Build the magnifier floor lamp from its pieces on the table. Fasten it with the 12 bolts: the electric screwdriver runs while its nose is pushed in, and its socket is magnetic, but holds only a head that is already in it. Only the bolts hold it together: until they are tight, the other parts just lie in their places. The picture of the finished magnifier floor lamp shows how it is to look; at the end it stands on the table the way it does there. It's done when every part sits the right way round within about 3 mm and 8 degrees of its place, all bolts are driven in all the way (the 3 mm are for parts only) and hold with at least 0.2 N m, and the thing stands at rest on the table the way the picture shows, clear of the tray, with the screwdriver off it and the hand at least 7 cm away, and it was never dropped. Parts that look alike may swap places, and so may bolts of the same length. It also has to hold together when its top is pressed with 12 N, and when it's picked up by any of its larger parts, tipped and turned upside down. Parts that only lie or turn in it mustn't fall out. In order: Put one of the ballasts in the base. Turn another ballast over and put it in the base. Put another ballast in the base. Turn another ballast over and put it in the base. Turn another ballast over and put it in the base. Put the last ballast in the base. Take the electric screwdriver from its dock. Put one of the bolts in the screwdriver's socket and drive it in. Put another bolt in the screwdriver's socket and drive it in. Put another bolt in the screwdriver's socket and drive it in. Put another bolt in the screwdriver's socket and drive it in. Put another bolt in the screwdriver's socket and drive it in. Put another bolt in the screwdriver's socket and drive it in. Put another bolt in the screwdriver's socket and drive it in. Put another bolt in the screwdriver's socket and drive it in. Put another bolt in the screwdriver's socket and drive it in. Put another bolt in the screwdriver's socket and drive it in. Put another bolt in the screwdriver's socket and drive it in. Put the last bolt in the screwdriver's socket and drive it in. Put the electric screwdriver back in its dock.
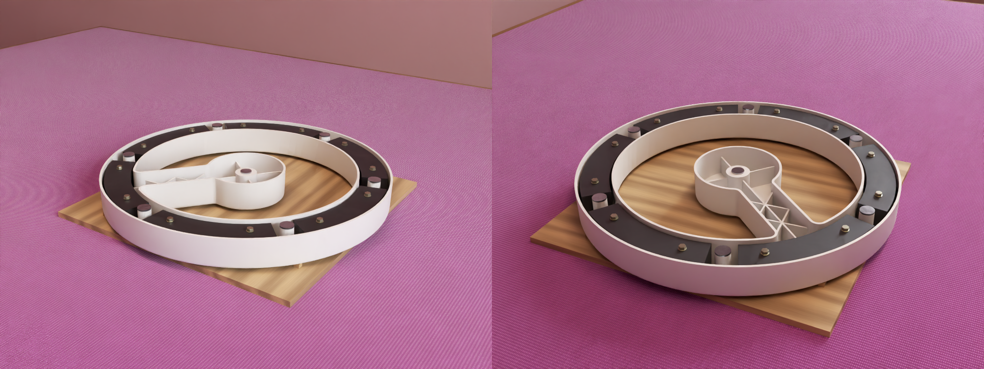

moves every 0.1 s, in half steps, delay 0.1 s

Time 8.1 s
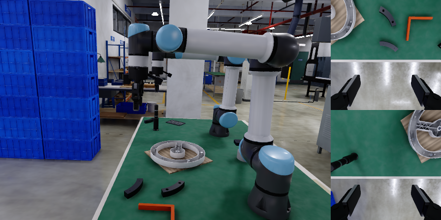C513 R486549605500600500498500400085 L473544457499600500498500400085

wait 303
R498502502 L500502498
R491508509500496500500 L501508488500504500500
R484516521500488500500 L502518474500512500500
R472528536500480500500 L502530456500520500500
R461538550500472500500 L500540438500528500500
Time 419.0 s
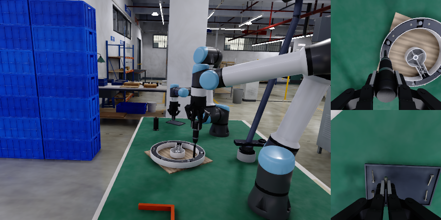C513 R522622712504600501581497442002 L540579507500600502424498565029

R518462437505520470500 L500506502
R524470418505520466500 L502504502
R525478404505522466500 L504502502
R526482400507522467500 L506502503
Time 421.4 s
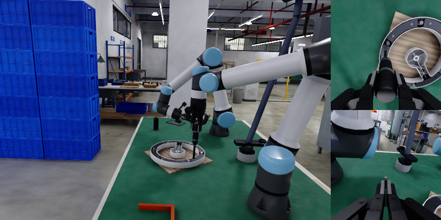C513 R554593588591519464466485407002 L540581508499600502424498565029

R519482407507524471500
R515486423504520474500
R512490443502516480500
R507496467501512488500
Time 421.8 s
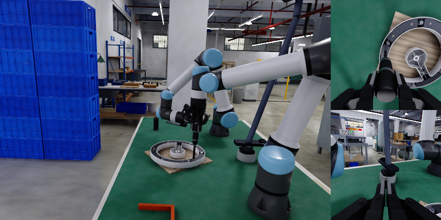C513 R558590569588503452452497412002 L540581508499600503424498565029

R504498484
R501500494
hold
hold
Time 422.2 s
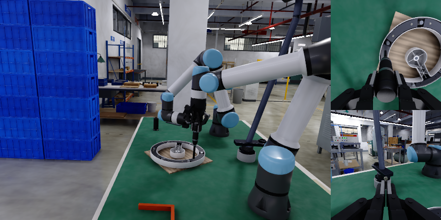C513 R559589566586500448448499414002 L540581508499600503424498565029

hold
hold
hold
hold
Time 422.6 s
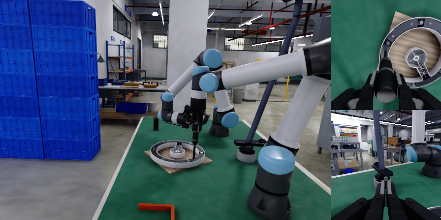C513 R559589566586500448448499414002 L540581508499600503424498565029

L500512498
hold
hold
hold
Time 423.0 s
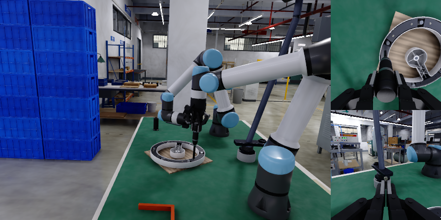C513 R559589566586500448448499414002 L540581508499600503424498565029

hold
L502514498
hold
hold
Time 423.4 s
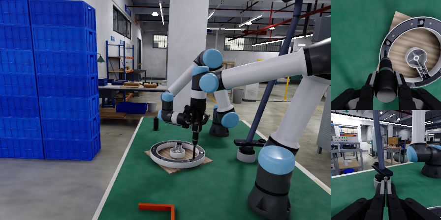C513 R559589566586500448448499414002 L540581508499600503424497565029

L500516498
hold
hold
hold
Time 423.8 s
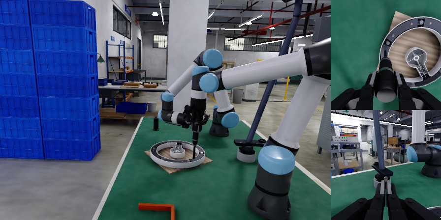C513 R559589566586500448448499414002 L540581508499600503424498565029

L500518498
hold
hold
L502520498
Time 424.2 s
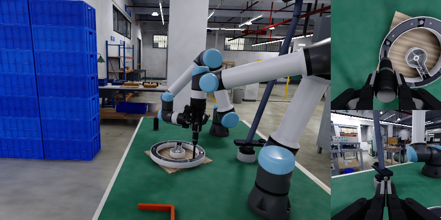C513 R559589566586500448448499414002 L539581508500600503424498565029

hold
hold
hold
L500522498
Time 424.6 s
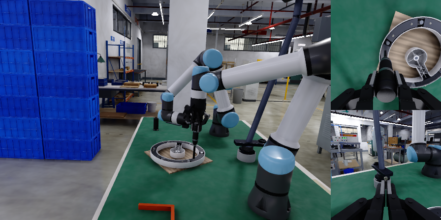C513 R559589566586500448448499414002 L540581508499600503424498565029

hold
hold
hold
L502524498
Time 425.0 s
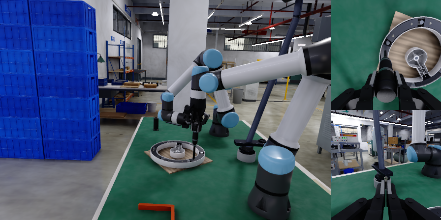C513 R559589566586500448448499414002 L539581508500600503424498565029

hold
hold
hold
hold
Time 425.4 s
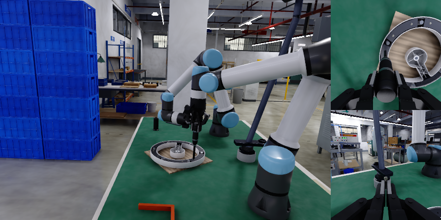C513 R559589566586500448448499414002 L539581508500600503424498565029

hold
hold
hold
hold
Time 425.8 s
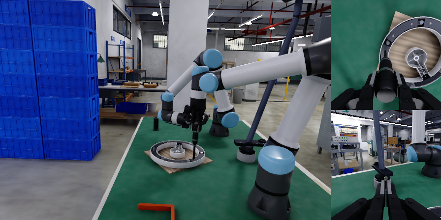C513 R559589566586500448448499414002 L539581508500600503424498565029

hold
hold
hold
L502518498
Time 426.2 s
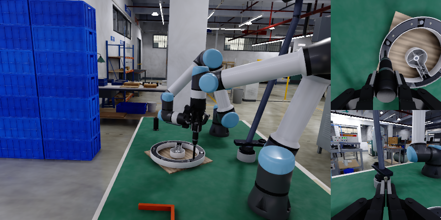C513 R559589566586500448448499414002 L539581508500600503424498565029

L502512498
L500502498
L500490498
L500482498
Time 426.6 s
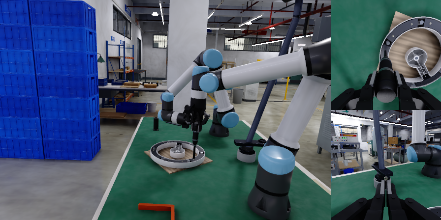C513 R559589566586500448448499414002 L540580508499600503424498565029

L500476498
L500472500
L500474500
L500482500
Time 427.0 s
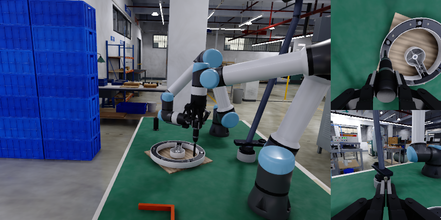C513 R559589566586500448448499414002 L540575508499600503424498565029

hold
hold
hold
hold
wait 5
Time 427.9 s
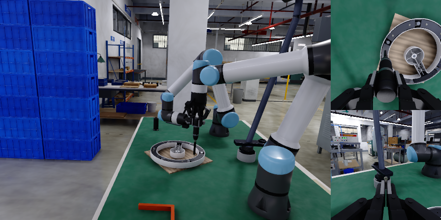C513 R559589566586500448448499414002 L540574507499600502424498565029

hold
hold
hold
hold
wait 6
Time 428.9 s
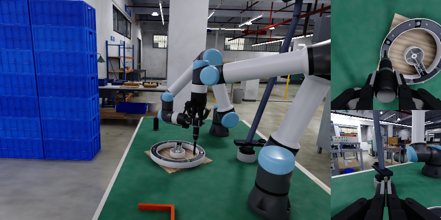C513 R559589566586500448448499414002 L540574507499600502424498565029

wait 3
L498500500
L498502500
L498504500
L500506500
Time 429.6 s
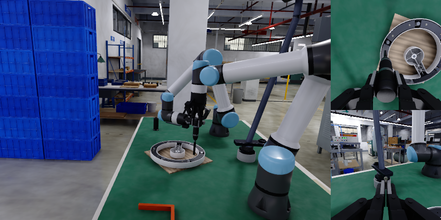C513 R559589566586500448448499414002 L539574507499600502424498565029

L500508500
L500508500
L500506500
L500504500
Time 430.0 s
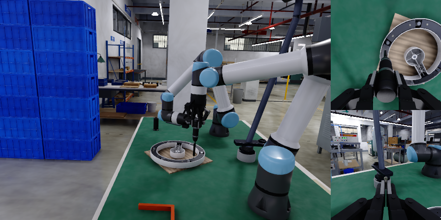C513 R559589566586500448448499414002 L539576508499600502424498565029

L500506500
hold
L500506498
hold
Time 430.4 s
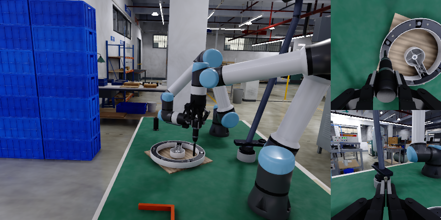C513 R559589566586500448448499414002 L539576508499600502424498565029

hold
hold
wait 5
L500502500
L500500500
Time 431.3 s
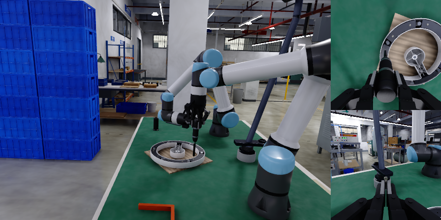C513 R559589566586500448448499414002 L539576507500600503424498565029

L502498500
L502496500
L500494500
hold
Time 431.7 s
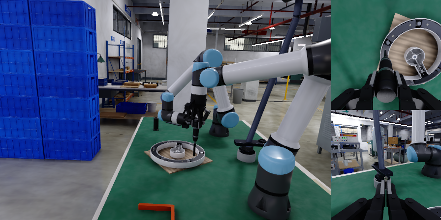C513 R559589566586500448448499414002 L539576507499600502424498565029

L500498500
L502502500
L500504500
L500504500
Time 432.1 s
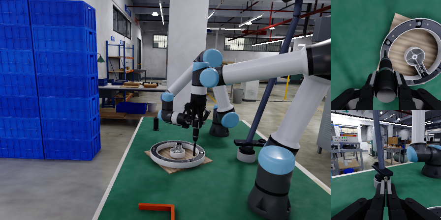C513 R559589566586500448448499414002 L540576507499600502424498565029

L500504500
L500506500
hold
hold
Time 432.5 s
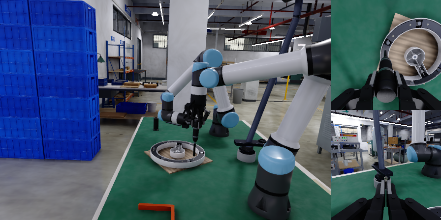C513 R559589566586500448448499414002 L539576507500600502424498565029

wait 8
L500502500
L500500500
L500498500
L500496498
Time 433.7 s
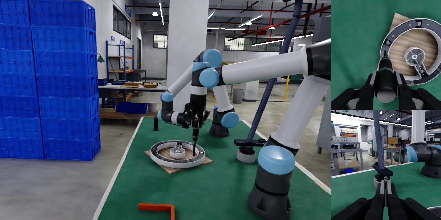C513 R559589566586500448448499414002 L539576507500600502424498565029

hold
L500498500
L500502500
L500504500
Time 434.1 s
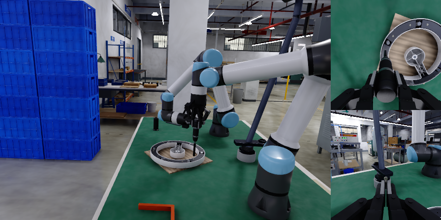C513 R559589566586500448448499414002 L540576507499600502424498565029

L500504500
L500508500
hold
L500506500
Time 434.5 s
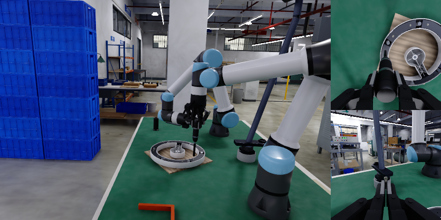C513 R559589566586500448448499414002 L539577507499600502424498565029

hold
hold
hold
hold
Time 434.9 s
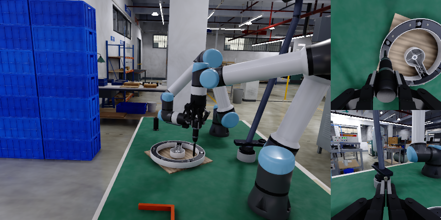C513 R559589566586500448448499414002 L539577507499600503424498565029

hold
hold
hold
hold
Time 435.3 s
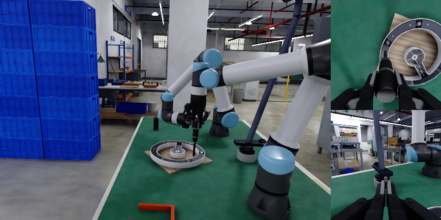C513 R559589566586500448448499414002 L539577507499600503424498565029

L500502500
L500496500
L502492500
L500486500
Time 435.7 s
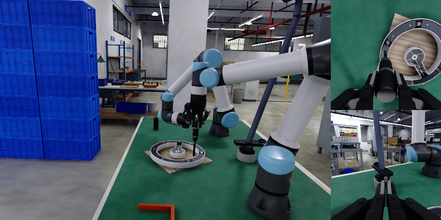C513 R559589566586500448448499414002 L539576507499600502424498565029

L500484500
hold
hold
hold
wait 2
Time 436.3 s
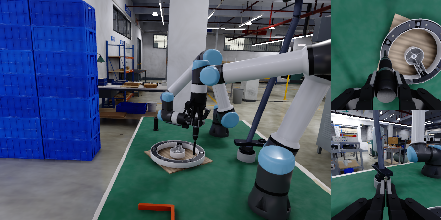C513 R559589566586500448448499414002 L540574507499600502424498565029

hold
hold
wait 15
L500500500
L498502500
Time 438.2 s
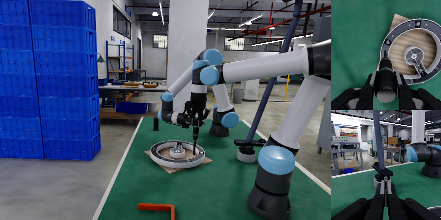C513 R559589566586500448448499414002 L539574507499600502424498565029

L498504498
L500506498
L500506500
L500506500
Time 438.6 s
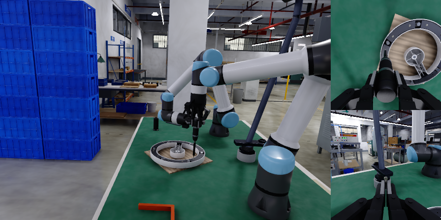C513 R559589566586500448448499414002 L539575507499600502424498565029

L500506500
L500506500
L500504500
L500506500
hold
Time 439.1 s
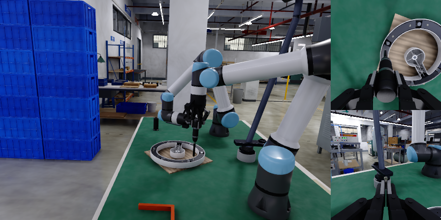C513 R559589566586500448448499414002 L539576507499600502424498565029

hold
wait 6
L500500498
L500496498
L500490500
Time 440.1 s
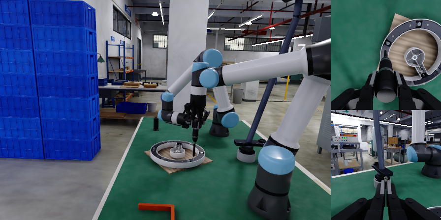C513 R559589566586500448448499414002 L539576507499600502424498565029

L500484500
L500486500
hold
hold
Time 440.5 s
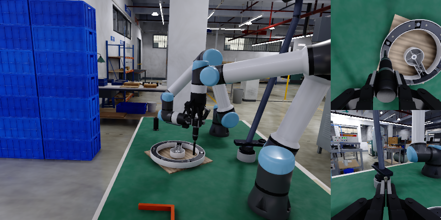C513 R559589566586500448448499414002 L539574507499600502424498565029

hold
hold
hold
hold
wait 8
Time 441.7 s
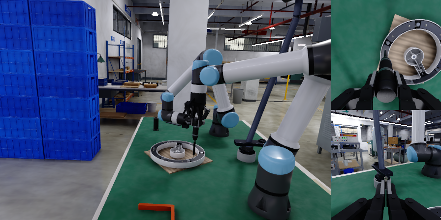C513 R559589566586500448448499414002 L539574507499600502424498565029

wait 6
L500500500
L502502500
L502506502
L500506502
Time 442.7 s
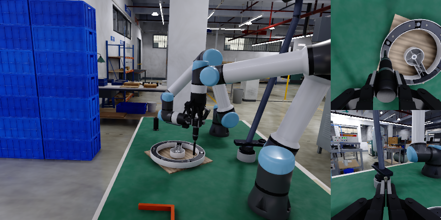C513 R559589566586500448448499414002 L539575507499600502424498565029

L500506500
L500506500
L500506500
L500506500
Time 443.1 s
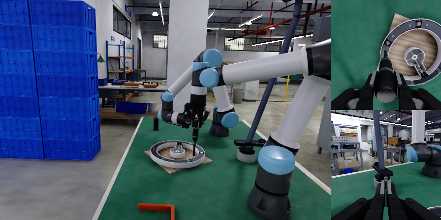C513 R559589566586500448448499414002 L539576507499600502424498565029

L500506500
L500506500
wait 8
L500500500
L500494500
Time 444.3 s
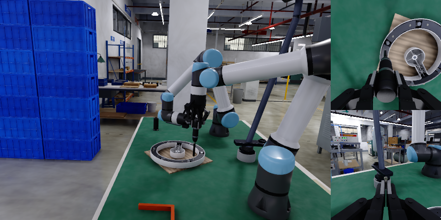C513 R559589566586500448448499414002 L539576507499600502424498565029

L500490500
L500486500
L500488500
hold
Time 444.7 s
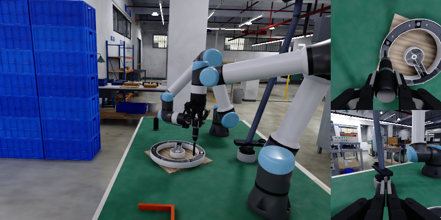C513 R559589566586500448448499414002 L539574507499600502424498565029

hold
hold
hold
hold
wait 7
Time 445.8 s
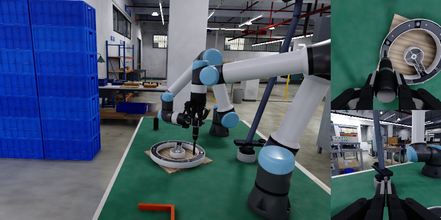C513 R559589566586500448448499414002 L539574507499600502424498565029

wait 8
L500500498
L500502498
L500504498
L500506498
L498506498
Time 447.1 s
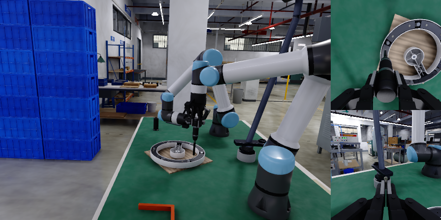C513 R559589566586500448448499414002 L539575507499600502424498565029

L500506498
L500506500
L500506500
L500506500
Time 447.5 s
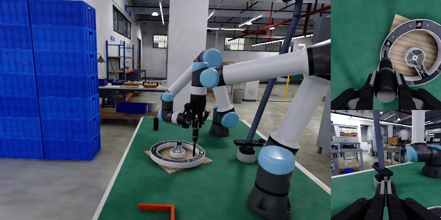C513 R559589566586500448448499414002 L539576507500600502424498565029

hold
hold
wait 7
L500500500
L500494500
